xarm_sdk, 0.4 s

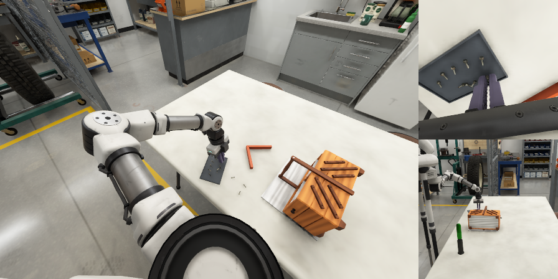R 680 -12 25, -13 -23 -96, 86 -51 0, 6. Base. Head 5 49. Camera 247 7 667, 65 6 -76, 9 -100 0
arm.set_servo_cartesian([680.1, -12.2, 24.8, -179.9, 15.2, 59.4])
arm.set_gripper_position(48)
base.move(0.0, 0.0, 0.0)
head.move(5.4, 49.1)

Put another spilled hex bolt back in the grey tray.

arm.set_servo_cartesian([679.8, -11.7, 17.0, -179.9, 15.2, 59.3])
arm.set_gripper_position(94)
base.move(-0.1, -0.1, 0.0)
